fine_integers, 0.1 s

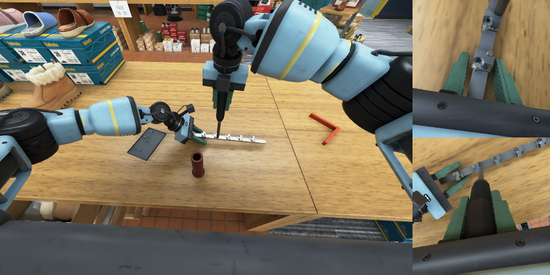R 556 -27 968, -1 1 -100, -17 -99 -1, 28. L 560 33 781, 1 -74 -67, -100 -2 0, 32. Base. Camera 203 4 1261, 60 3 -80, 5 -100 0
55554,-2719,96775,-31222,2667,234,2777,55964,3349,78140,17432,-17110,7712,3235,0,0,0

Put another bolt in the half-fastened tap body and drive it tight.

55649,-3137,100718,-31209,2702,175,0,55933,3882,79681,17626,-17186,7519,3235,2,-20,-1
